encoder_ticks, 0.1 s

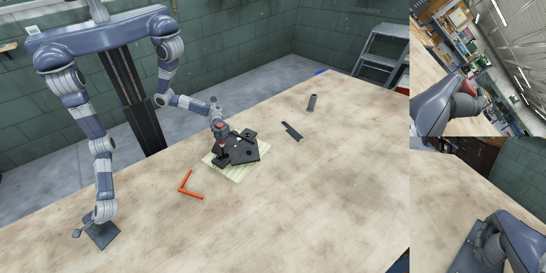R joints 13 15 -2 61 144 98 -33, 360 -408 7, 11 -28 -95, -87 -49 4, 0, tips 17 41 105, 19 51 108, 7 45 63, -10 43 56, -22 42 51. L joints 28 -20 9 94 111 -67 -22, 403 198 260, 45 -88 13, -88 -47 -10, 0, tips 36 -63 102, 19 -35 72, 5 -34 71, -9 -31 65, -22 -30 63. Torso joints 683. Base. Camera 941 -76 829, -67 30 -68, 50 86 -12
2198,2219,2023,2743,3683,3162,1670,0,17,41,105,19,51,108,7,45,63,-10,43,56,-22,42,51,2363,1823,2150,3118,3316,1288,1802,0,36,-63,102,19,-35,72,5,-34,71,-9,-31,65,-22,-30,63,683,0,0,2048

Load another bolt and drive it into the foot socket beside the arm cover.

2197,2219,2023,2743,3683,3163,1670,0,18,45,103,20,45,105,7,45,63,-10,43,56,-21,42,51,2365,1825,2148,3103,3325,1285,1797,1,34,-65,101,21,-44,57,5,-46,58,-11,-43,53,-21,-39,48,683,0,0,2048
